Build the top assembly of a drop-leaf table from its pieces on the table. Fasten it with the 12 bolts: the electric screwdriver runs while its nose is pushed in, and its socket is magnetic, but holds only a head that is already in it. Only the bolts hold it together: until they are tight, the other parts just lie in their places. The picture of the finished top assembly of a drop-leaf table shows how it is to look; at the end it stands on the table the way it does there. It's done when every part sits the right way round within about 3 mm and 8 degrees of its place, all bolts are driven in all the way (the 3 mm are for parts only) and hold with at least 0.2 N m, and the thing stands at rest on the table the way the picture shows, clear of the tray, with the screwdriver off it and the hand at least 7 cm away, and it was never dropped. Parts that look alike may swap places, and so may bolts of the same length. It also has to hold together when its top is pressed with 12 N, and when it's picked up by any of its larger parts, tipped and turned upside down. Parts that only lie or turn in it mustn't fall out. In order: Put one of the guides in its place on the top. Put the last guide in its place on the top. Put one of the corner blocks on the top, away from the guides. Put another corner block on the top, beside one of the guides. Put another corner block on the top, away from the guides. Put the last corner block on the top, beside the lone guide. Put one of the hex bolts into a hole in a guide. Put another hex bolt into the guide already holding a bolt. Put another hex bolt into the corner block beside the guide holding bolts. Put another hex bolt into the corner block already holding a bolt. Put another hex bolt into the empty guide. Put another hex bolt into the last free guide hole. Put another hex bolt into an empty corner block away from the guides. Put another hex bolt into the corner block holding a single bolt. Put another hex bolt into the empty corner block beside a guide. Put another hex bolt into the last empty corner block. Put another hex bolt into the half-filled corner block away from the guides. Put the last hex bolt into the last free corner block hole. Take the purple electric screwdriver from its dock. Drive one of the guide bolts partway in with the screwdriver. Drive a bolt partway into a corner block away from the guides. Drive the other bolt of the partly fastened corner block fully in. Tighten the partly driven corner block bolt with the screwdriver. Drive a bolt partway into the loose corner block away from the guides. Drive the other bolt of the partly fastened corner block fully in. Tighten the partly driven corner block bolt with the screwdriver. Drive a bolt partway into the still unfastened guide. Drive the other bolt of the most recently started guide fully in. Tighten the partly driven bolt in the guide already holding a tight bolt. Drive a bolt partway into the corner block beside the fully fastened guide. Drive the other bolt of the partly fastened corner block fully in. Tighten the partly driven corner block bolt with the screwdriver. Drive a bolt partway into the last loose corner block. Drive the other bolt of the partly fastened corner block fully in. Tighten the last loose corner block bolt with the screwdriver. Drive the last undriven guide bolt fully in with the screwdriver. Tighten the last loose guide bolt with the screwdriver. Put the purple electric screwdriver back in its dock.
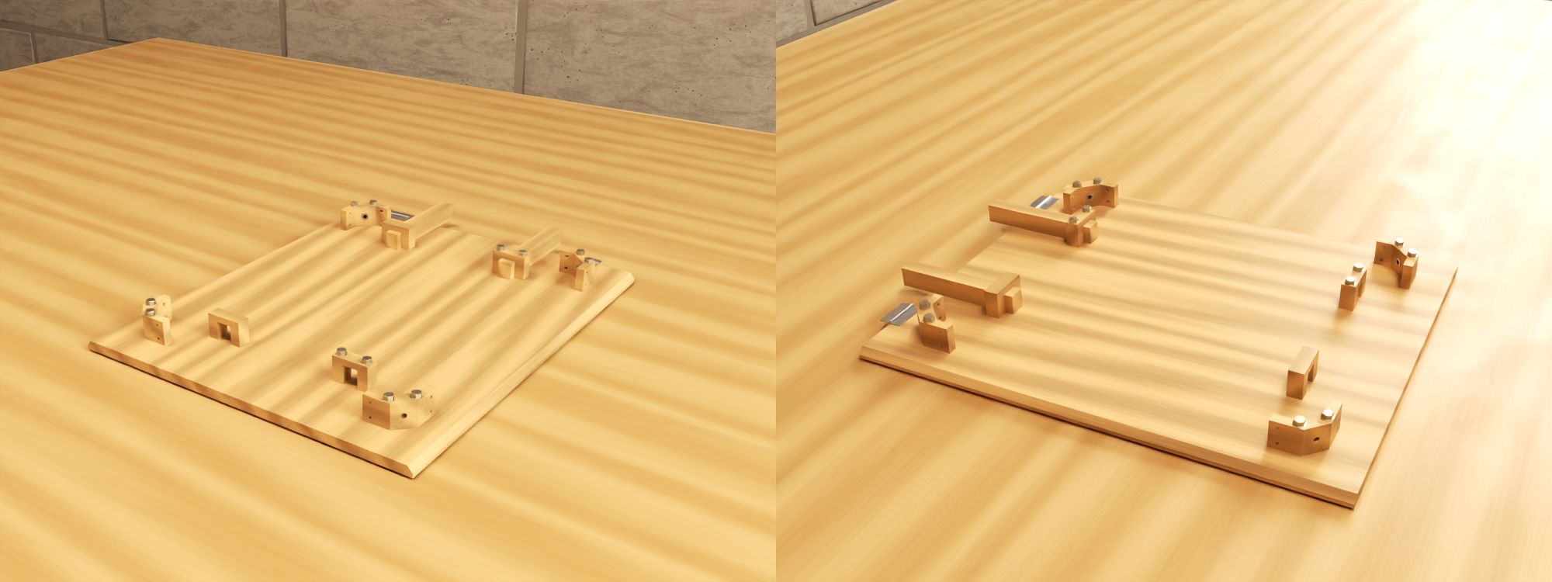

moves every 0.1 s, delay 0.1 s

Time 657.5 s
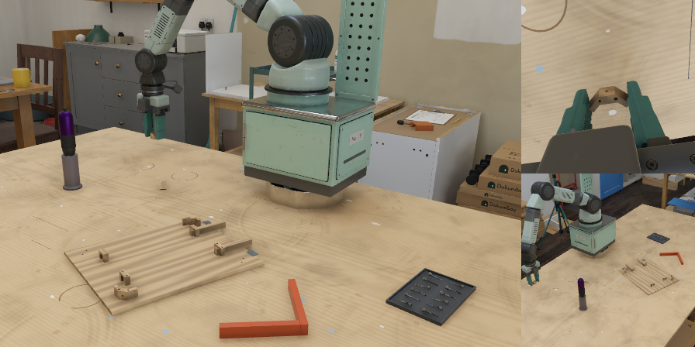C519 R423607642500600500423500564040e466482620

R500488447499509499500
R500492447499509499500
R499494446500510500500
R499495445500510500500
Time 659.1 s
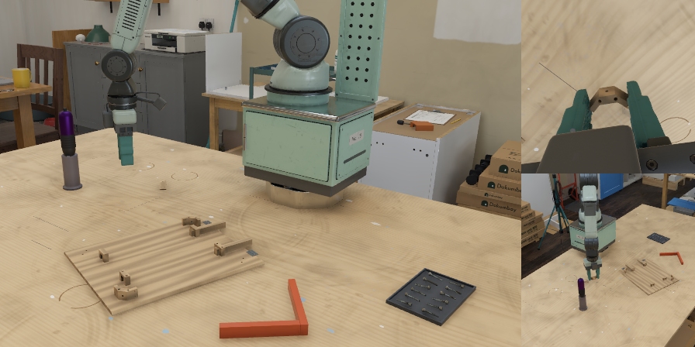C519 R422600553500600500468499595040e456467555

R500501446500509500500
R500501446500509500500
R499501446500510500500
R500502445500510500500
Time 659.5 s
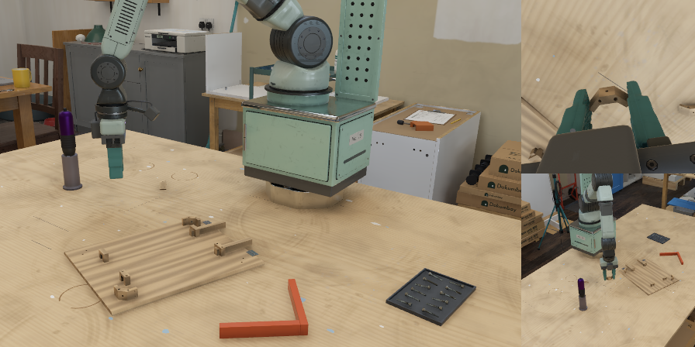C519 R422600530500600500481500598040e459469539

R499503445500510500500
R499504446499509500500
R499505446499509500500
R500507445500510500500
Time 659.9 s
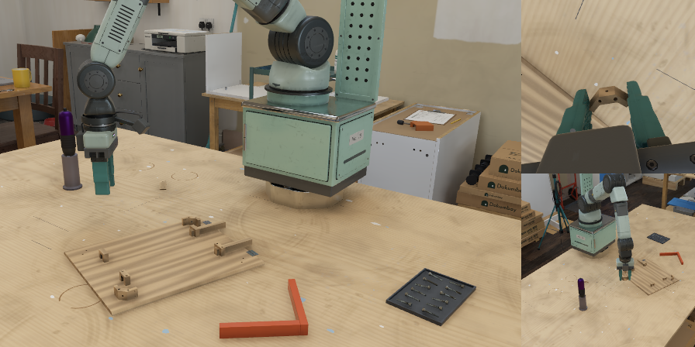C519 R421601508500600500495500600040e463474523

R500510446500510500500
R500514448500510500500
R500518456500508501500
R500520468500506501500
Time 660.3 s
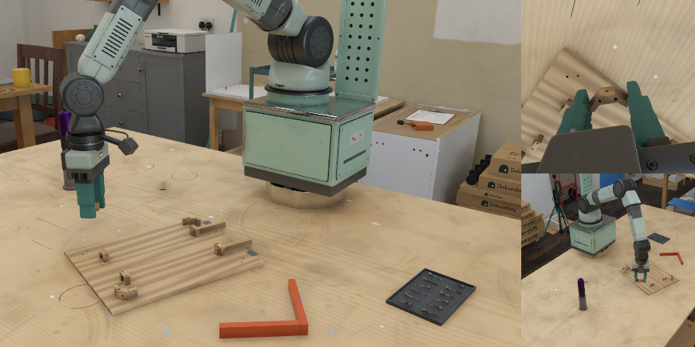C519 R421605486501600500510499600040e467484509

R500517480499505500500
R499512491499503500500
R500506497
hold
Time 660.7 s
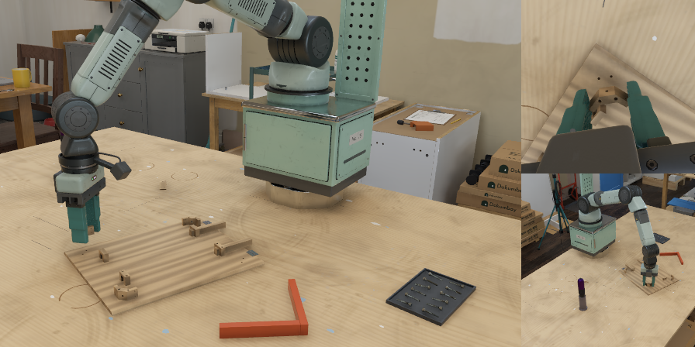C519 R421612476500600500517500599040e468492503

R500500500
hold
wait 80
R499502499
R499506499
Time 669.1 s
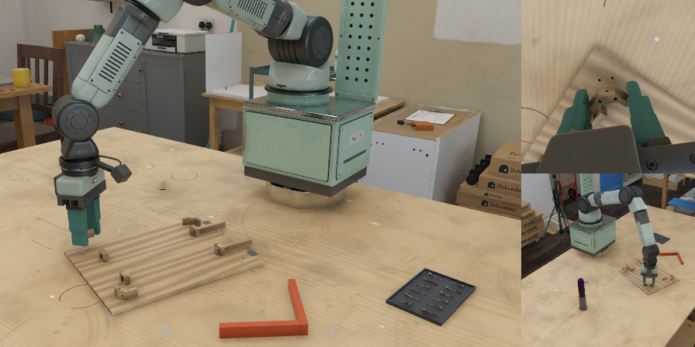C519 R421613476500600500517500599040e468493503

R499510499
R499512499
R499511500
R500508500
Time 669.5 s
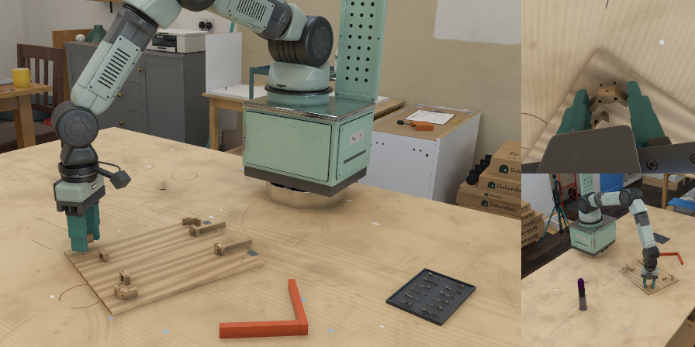C519 R420616476500600500517500599040e467496502

R500505500
hold
hold
R500500500
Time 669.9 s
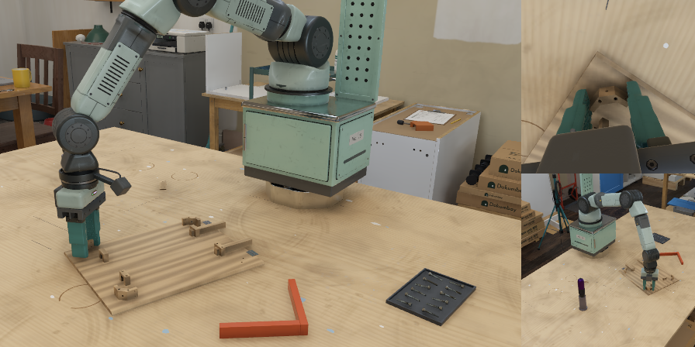C519 R420619476500600500517500599040e466498502

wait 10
R500501500
R500502500
R500502500
R500501500
R500501500
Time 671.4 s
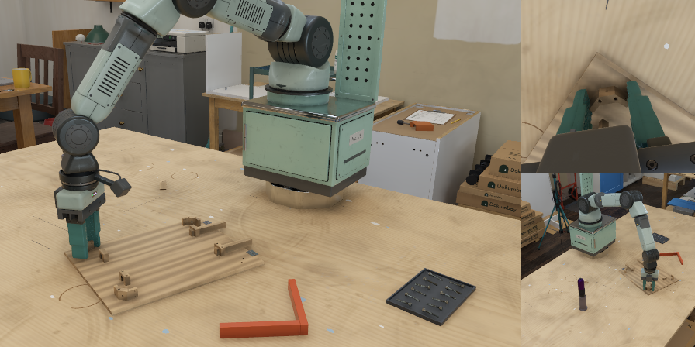C519 R420619476500600500517500599040e466498502

R500502500
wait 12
R500502500500500500514
R500501500500500500507
R500500500
hold
hold
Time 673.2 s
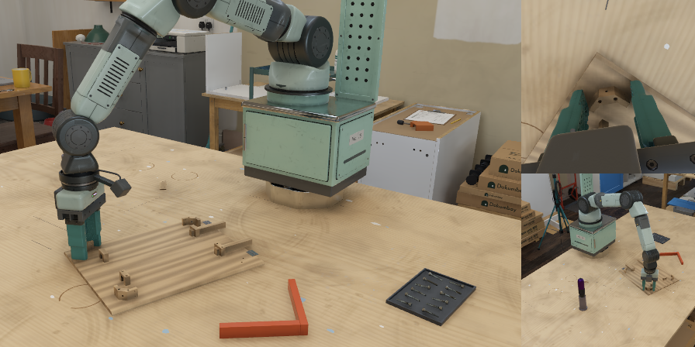C519 R420619476500600500517500599047e466498502

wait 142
R500496500
R500488500
R500479503500500500540
R502474512500499500540
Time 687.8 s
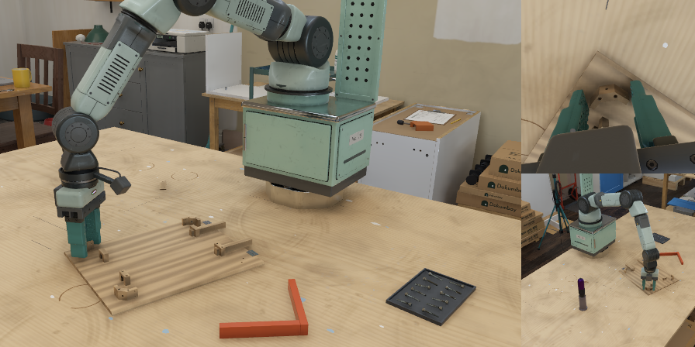C519 R420617476500600500517500599047e467497502

R504474524500498500540
R507478537500497500531
R510484546501496500500
R511489551501495500500
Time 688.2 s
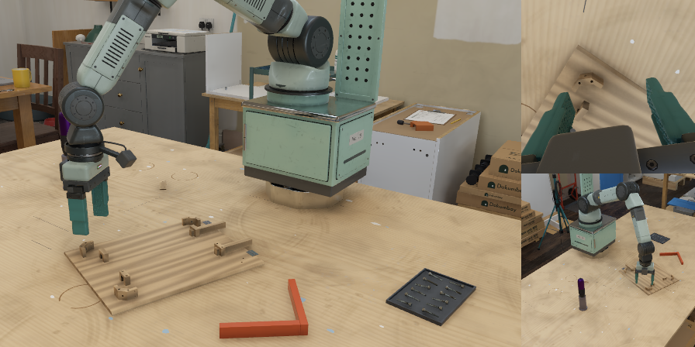C519 R422607485500600500514500599085e468485508

R511493553500495499500
R510495553500495499500
R511497551500495500500
R510498552501495500500
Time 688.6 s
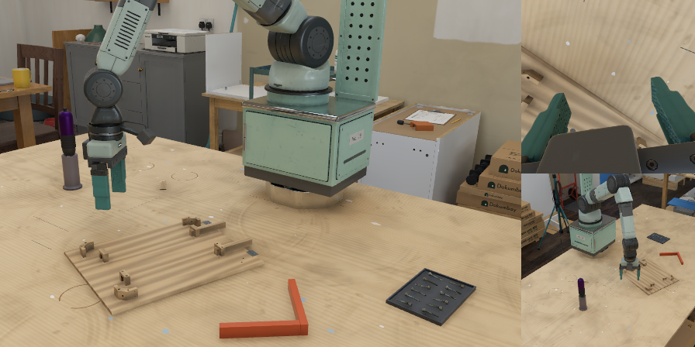C519 R427604506500600500507500600087e465474521

R510499553501495500500
R510500554500495500500
R510501552500496500500
R511502552500496499500
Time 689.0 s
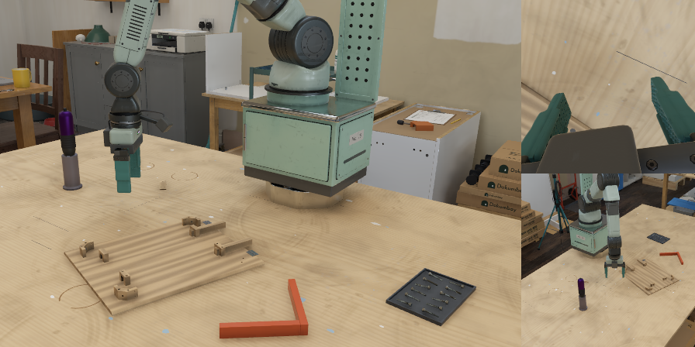C519 R431603528500600500499500600087e461469535

R511504552500495499500
R511505552501495500500
R511507552501495500500
R510510551500495500500
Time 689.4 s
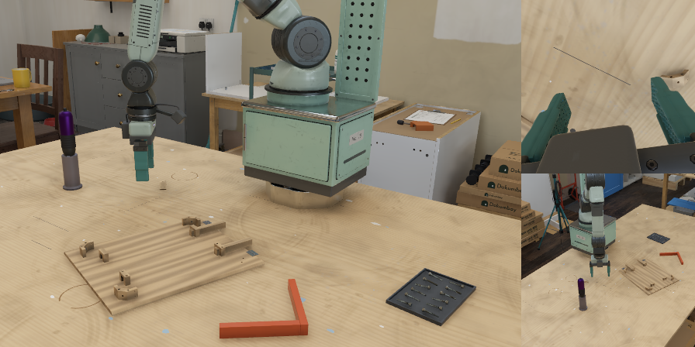C519 R436605549500600500493500600087e457467551

R509514546500496500500
R507517534500497500500
R504517522500497500500
R502513511
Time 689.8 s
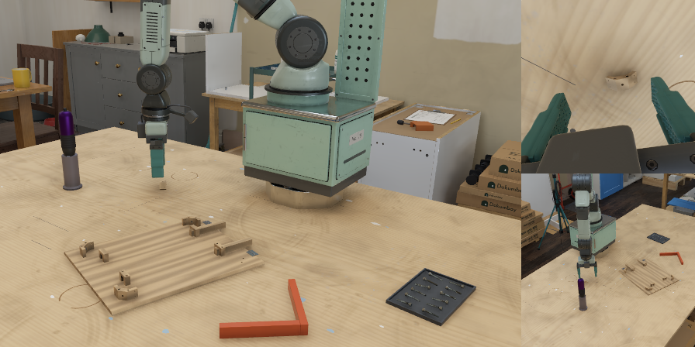C519 R440610568500600500487500599087e453471567

R500508504
R500503501
hold
hold
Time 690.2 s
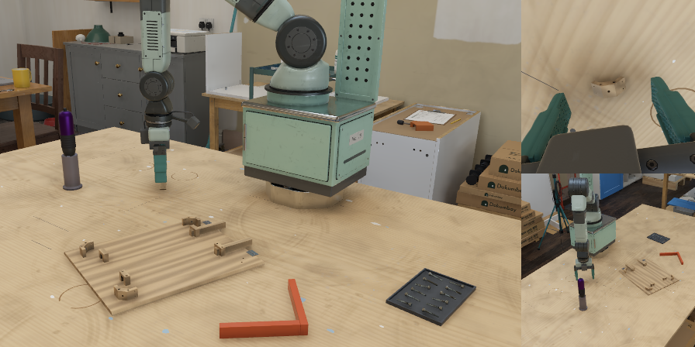C519 R440614571500600500485500599087e450474570

hold
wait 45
R500503500500500500493
R500509500
R500515500
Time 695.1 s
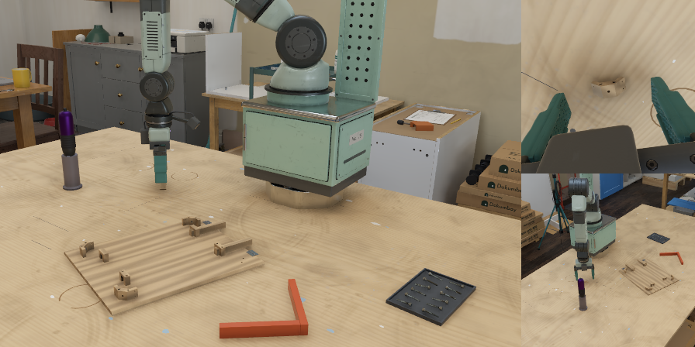C519 R440614571500600500485500599087e450474570

R500518500
R500516500500500500493
R500510500
R500505500500500500493
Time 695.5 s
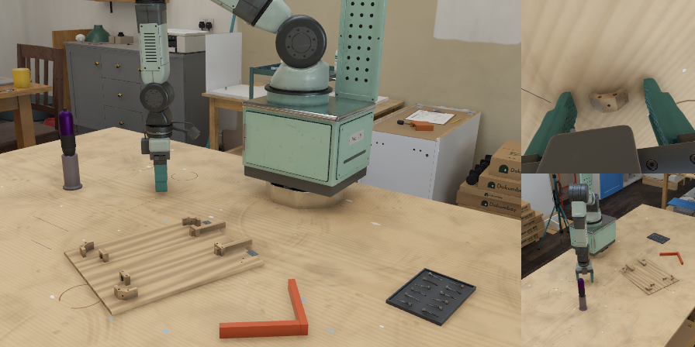C519 R440621571500600500485500599073e446480571

R500502500
R500501500500500500493
hold
R500500500500500500493
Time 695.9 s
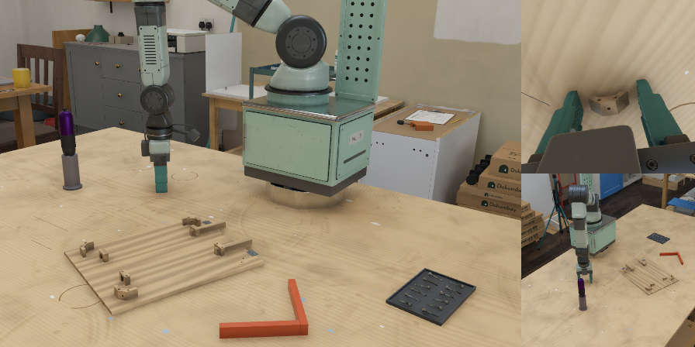C519 R440622571500600500485500599059e446482571

hold
R500500500500500500493
hold
R500500500500500500493
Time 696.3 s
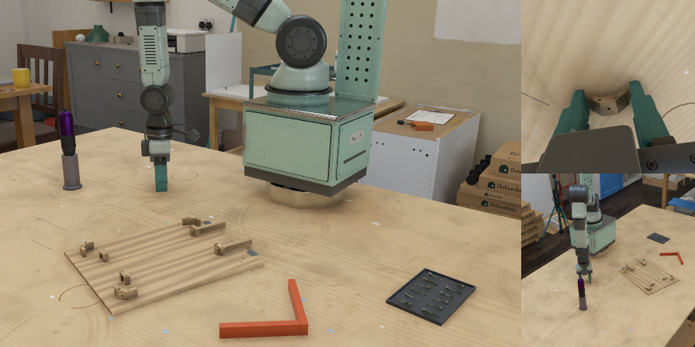C519 R440622571500600500485500599045e446482571

hold
R500500500500500500493
hold
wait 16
R500497500
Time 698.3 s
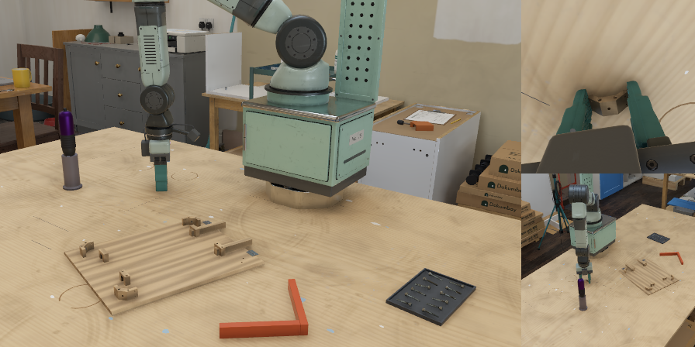C519 R440622571500600500485500599040e446482570

R500491500
R501479493500501500500
R502467484500504500500
R504464470500506500500
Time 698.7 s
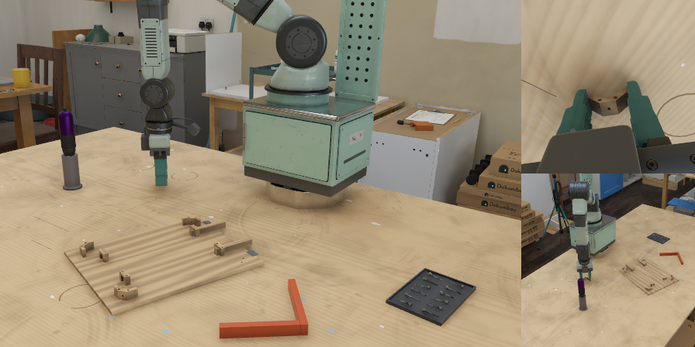C519 R440616569500600500486500599040e448478570

R506471458500508500500
R508482449500510499500
R508488445500511500500
R509493444500510500500
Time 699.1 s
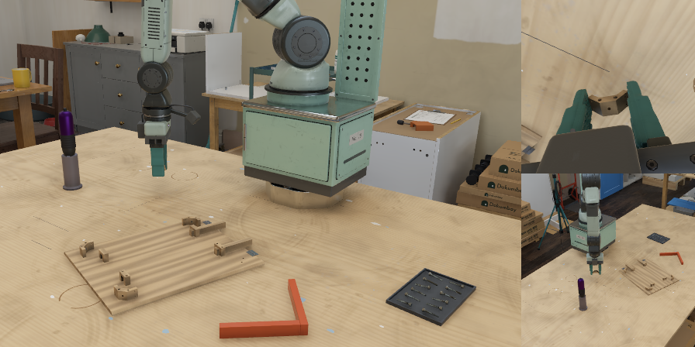C519 R443605552500600500499500600040e457467555

R509495442500510500500
R509498444500510500500
R510500443499510500500
R510502444499509500500
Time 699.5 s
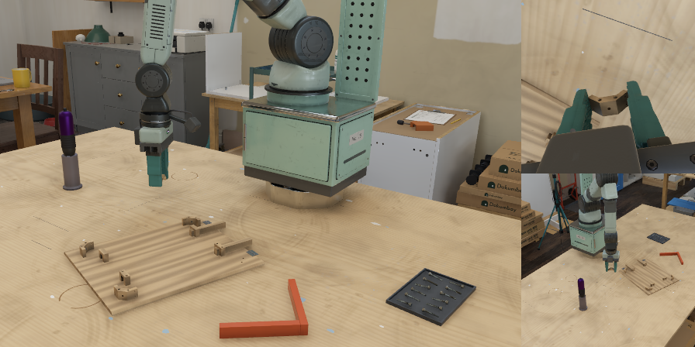C519 R446604528500600501514499599040e465466534

R509504445500509500500
R508507445500510500500
R509510445500510500500
R508514453499509500500
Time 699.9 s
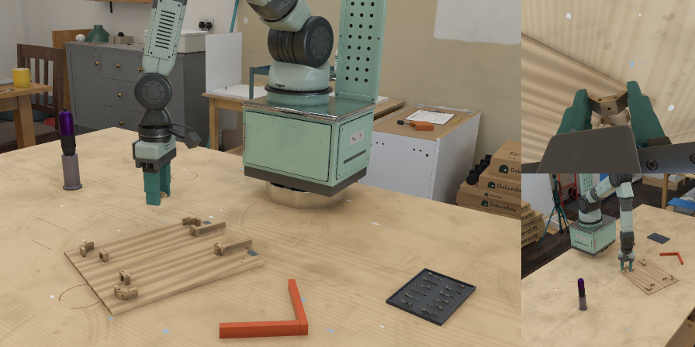C519 R450606505500600501527499596040e474469516

R506517466499507500500
R503516480500505500500
R502512490500503500500
R501507497
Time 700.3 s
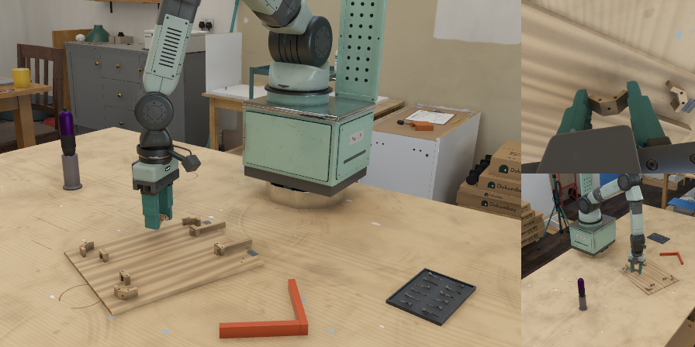C519 R452612492500600501536499593040e479477504

hold
hold
hold
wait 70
R500502500
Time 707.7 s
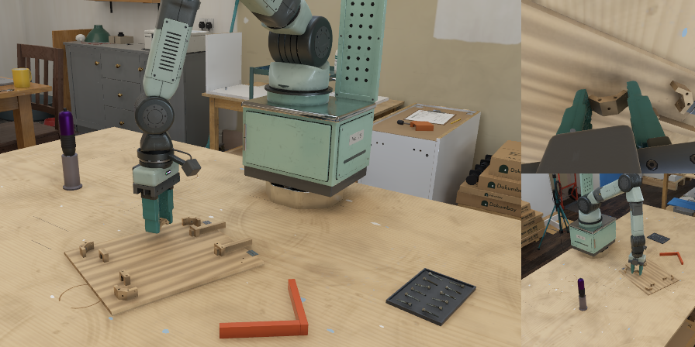C519 R452613492500600500537500593040e478478504

R500506501500500501500
R499510501
R500512501499500501500
R500511500
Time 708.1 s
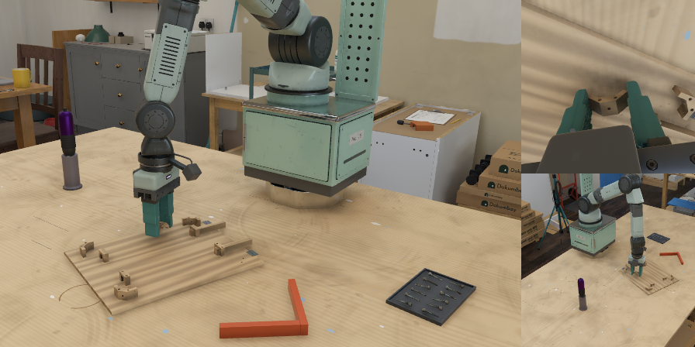C519 R452616492499600500537500593040e477480503

R500508500
hold
R500502500
R500501500
